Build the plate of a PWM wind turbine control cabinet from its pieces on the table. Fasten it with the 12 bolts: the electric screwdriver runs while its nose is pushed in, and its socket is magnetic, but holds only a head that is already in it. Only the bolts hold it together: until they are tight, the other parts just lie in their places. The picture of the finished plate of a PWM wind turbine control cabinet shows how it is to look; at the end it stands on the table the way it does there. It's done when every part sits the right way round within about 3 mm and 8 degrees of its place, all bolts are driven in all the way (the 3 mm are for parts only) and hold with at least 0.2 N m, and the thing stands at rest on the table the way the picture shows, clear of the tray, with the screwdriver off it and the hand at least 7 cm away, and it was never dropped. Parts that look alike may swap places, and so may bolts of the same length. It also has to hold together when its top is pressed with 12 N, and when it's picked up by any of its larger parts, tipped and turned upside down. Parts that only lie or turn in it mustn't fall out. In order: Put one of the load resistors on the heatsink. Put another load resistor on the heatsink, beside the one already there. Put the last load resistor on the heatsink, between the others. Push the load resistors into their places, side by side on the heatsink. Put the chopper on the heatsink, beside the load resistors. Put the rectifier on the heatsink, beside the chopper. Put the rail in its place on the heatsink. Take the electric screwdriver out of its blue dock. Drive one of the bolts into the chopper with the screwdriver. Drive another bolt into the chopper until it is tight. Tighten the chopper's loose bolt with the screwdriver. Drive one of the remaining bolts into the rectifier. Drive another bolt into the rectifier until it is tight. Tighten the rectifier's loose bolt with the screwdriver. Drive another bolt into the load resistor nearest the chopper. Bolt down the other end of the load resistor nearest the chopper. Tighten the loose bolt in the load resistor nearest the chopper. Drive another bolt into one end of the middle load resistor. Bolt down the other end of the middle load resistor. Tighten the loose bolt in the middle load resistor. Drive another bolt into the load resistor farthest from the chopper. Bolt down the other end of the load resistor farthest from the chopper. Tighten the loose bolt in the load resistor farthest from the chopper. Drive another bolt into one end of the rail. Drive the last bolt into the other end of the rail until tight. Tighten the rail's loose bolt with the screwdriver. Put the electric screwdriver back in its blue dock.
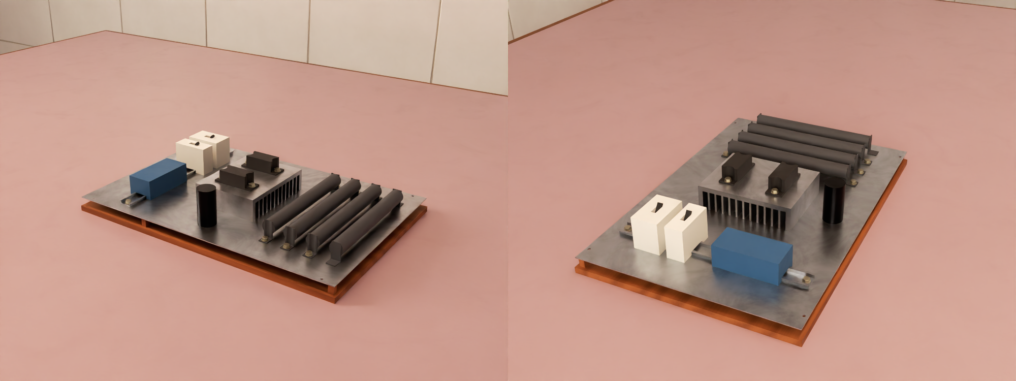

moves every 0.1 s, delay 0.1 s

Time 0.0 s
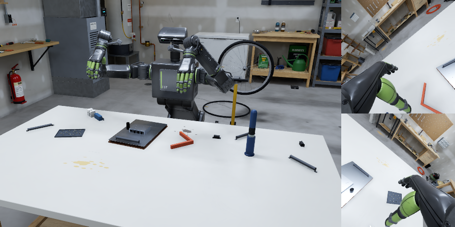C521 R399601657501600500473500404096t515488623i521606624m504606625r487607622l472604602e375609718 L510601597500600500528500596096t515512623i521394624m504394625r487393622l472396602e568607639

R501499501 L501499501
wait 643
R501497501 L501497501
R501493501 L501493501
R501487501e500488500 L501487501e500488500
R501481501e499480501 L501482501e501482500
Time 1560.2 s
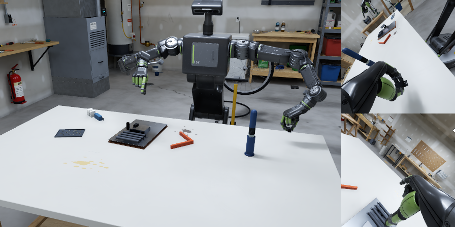C521 R458616625500594466499466406072t515488623i515606623m506543575r490540566l479539559e424600727 L647659610500600500600500493012t514469624i524443625m506441625r489457556l478458551e674580671

B493445500
Lt502490497 B492442500
B492439499
B492436499
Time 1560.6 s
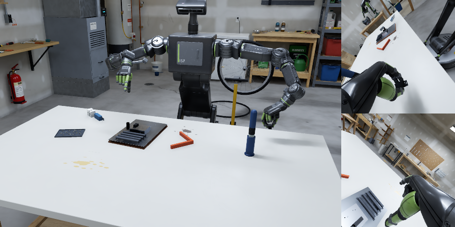C521 R435616635500594466499466406072t515488623i515606623m506543575r490540566l479539559e402600736 L625659620500600500600500493012t515469624i524442625m506441625r489457556l478458551e652580680

Lt501490497 B491433500
B491431500
B491431500
B491429499
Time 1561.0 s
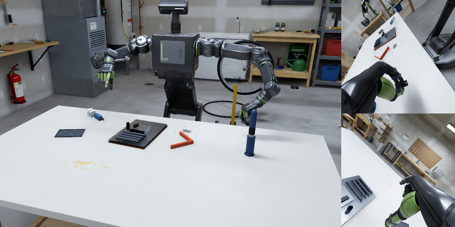C521 R408616647500594466499466406072t515488623i515606623m506543575r490540566l479539559e375600748 L597659632500600500600500493012t515469624i524442625m506441625r489457556l478458551e625580692

B491428499
B491428500
B490428500
B490430500
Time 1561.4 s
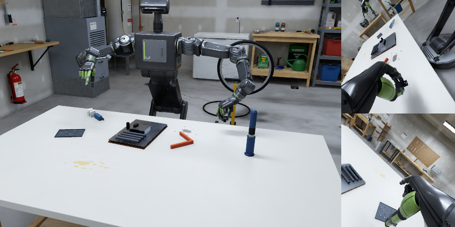C521 R379616659500594466499466406072t515488623i515606623m506543575r490540566l479539559e346600760 L568659644500600500600500493012t515469624i524442625m506441625r489457556l478458551e596580704

B491431499
B491432499
B491433499
B492436500
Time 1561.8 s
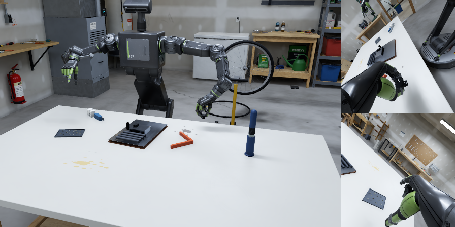C521 R351616672500594466498466406072t515488623i515606623m506543575r490540566l479539559e318600773 L540659656500600500600500493012t515469624i524442625m506441625r489457556l478458551e567580716

B492439500
B492442500
B493446500
B494450500
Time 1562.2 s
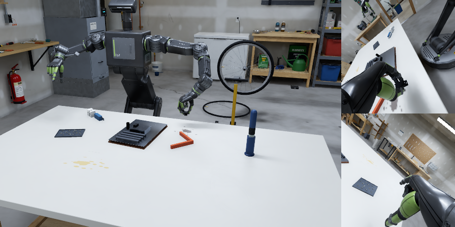C521 R326616682500594466498466406072t515488623i515606623m506543575r490540566l479539559e293600784 L515659667500600500600500493012t515469624i524442625m506441625r489457556l478458551e542580727

B494454499
B495458499
B495463500
B496468500
